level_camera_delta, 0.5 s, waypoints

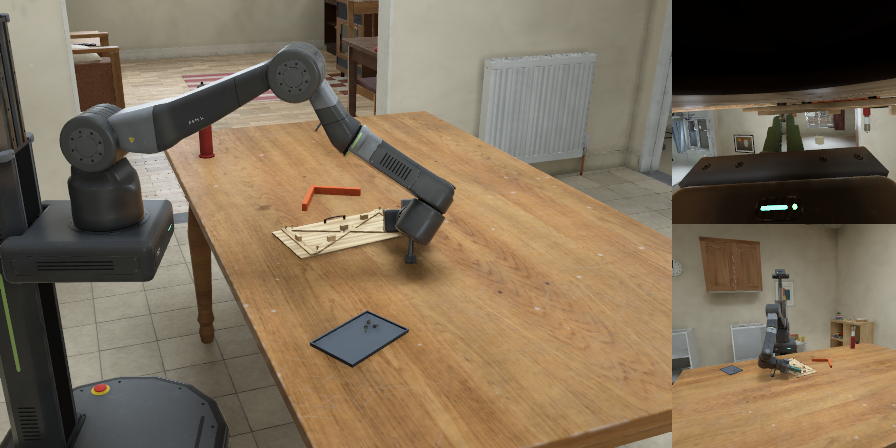R 156 630 1517, -5 33 94, -100 1 -6, 6. Base. Camera 1420, 0 39 92, 100 0 0

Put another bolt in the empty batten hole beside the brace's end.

R498501500500500501494 B500500500
